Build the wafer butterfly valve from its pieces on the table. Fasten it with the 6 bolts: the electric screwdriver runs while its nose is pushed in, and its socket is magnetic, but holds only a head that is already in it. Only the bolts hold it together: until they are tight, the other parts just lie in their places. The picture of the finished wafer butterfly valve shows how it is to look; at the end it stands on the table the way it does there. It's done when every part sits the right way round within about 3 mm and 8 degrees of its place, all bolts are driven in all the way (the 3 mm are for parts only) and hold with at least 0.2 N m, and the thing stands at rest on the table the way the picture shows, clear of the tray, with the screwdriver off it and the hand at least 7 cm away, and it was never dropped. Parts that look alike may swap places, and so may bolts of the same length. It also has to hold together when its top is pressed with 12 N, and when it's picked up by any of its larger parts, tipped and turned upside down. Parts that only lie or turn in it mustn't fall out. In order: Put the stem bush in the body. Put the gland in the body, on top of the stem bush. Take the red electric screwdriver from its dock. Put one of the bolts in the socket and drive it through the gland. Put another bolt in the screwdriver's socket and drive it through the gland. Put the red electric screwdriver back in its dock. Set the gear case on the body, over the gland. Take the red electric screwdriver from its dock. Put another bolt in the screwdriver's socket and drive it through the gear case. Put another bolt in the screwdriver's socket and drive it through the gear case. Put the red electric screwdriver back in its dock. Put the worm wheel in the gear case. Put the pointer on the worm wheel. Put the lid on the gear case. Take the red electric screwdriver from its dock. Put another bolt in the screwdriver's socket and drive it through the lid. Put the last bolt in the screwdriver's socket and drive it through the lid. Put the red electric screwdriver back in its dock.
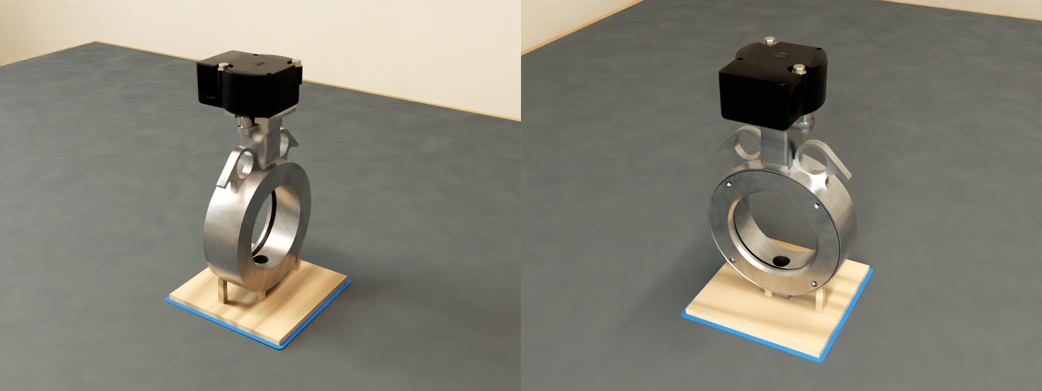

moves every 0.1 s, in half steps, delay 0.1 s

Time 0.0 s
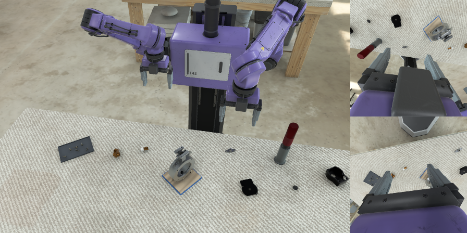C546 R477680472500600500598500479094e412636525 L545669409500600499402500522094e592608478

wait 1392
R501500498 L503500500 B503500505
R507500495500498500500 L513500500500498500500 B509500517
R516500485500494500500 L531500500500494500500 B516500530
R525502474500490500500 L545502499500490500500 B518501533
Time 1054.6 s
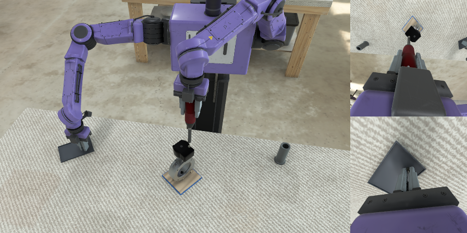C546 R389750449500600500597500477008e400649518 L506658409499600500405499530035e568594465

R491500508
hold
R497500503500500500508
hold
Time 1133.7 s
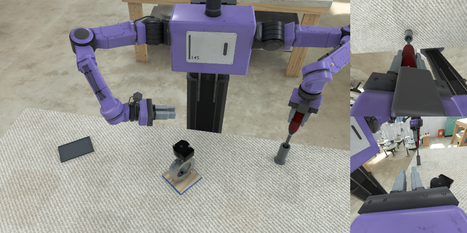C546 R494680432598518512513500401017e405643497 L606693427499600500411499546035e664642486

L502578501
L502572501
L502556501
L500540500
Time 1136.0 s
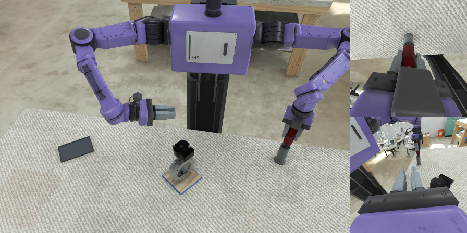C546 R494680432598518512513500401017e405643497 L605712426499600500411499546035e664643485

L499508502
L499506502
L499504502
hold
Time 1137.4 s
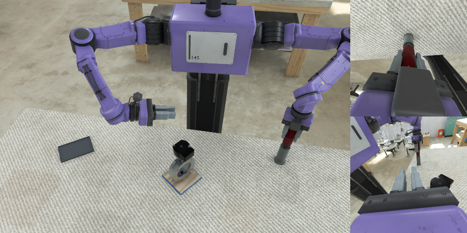C546 R494680432598518512513500401017e405643497 L605714426499600500411499546035e664643485

hold
L500500500
hold
L500490500
L502474501
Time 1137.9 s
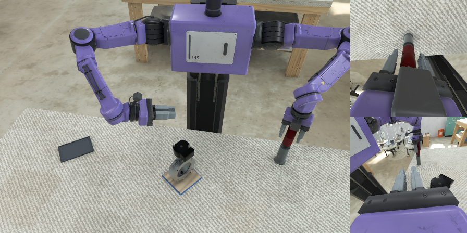C546 R494680432598518512513500401017e405643497 L605714426499600500411499546056e664643485

L502446501
L502420501
L500402500
L502396501
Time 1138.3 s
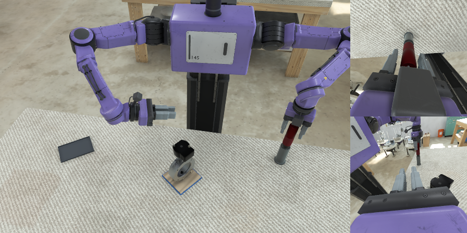C546 R494680432598518512513500401017e405643497 L606706426499600499411499546056e664644486

L500410500
L500430500
L500456500
hold
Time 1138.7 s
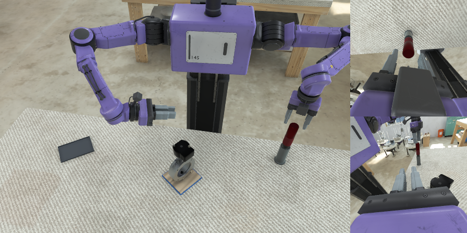C546 R494680432598518512513500401017e405643497 L606693427499600499411499546056e664642487

hold
hold
hold
hold
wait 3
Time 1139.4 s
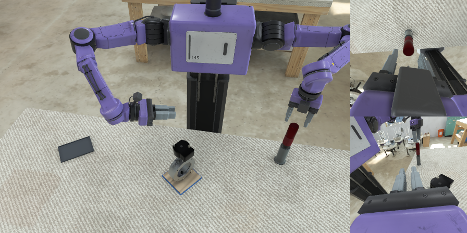C546 R494680432598518512513500401017e405643497 L606691426499600500411499546056e664641486

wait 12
R499500502499500502500
R495500503498500506500
R488502508494500516500
R477504512491498529500
R467504517488496545500
R458506522483494557500
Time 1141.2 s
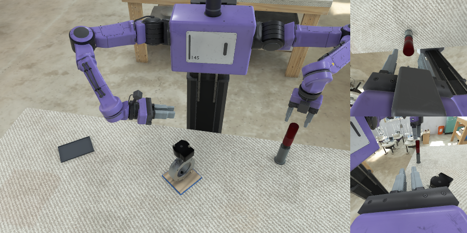C546 R493681433596524512513498401017e405642499 L606691426499600500411499546056e664641486

R451504524481494565500
R444506526480494570500
R441504526480492572500
R438504526480490572500
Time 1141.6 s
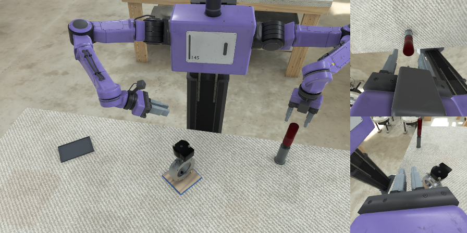C546 R485682437582556511517494402017e403636506 L606691426499600500411499546056e664641486

R437504525482490574500
R435504524482490574500
R438502523483490572500
R439500522486488569500e506470505
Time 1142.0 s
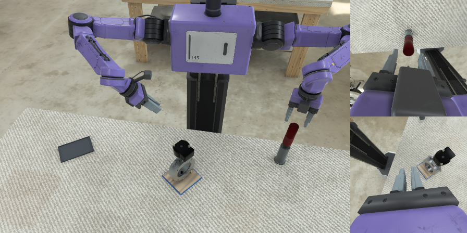C546 R477682440559580508524492403017e403632509 L606691427499600500411499546056e664641486

R444500523488488566500
R446498520491488560500
R452496519492490556500
R456496518494490550500
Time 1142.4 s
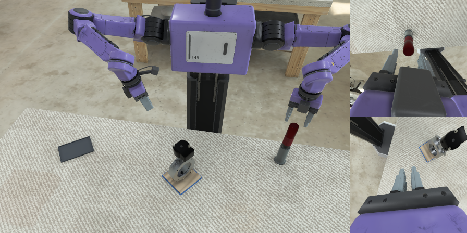C546 R469682444529596504532494405017e404628510 L606691427499600500411499546056e664641486

R464494514495492543500
R472494511495494533500
R482496508496496523500
hold
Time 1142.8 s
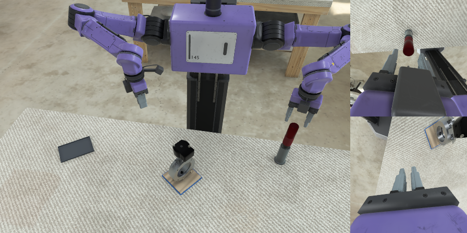C546 R462682446504600501537499407017e406623510 L606691427499600500411499546056e664641486

hold
hold
hold
hold
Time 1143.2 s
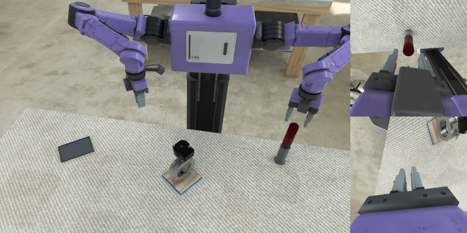C546 R462682447500600500538500407017e406622510 L606691427499600500411499546056e664641486

hold
hold
hold
hold
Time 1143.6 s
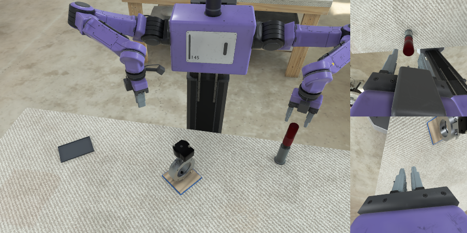C546 R462682447500600500538500407017e406622510 L606691426499600500411499546056e664641486

hold
hold
hold
hold
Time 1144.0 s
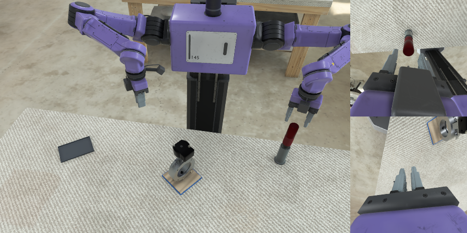C546 R462682447500600500538500407017e406622510 L606691427499600500411499546056e664641486

done
